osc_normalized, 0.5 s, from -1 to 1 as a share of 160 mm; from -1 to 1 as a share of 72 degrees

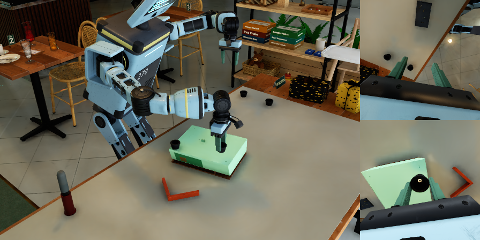R 628 -297 167, 0 3 -100, -1 -100 -3, 45. L 450 291 293, 0 -1 -100, -100 -1 0, 63. Base. Camera 1085 -1531 1060, -40 76 -51, 90 44 -4

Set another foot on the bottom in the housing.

[0.013, -0.024, -0.070, -0.012, 0.005, 0.002, 0.37, 0.005, 0.005, 0.001, 0.002, 0.000, -0.002, -0.14, 0.000, 0.000, 0.000]
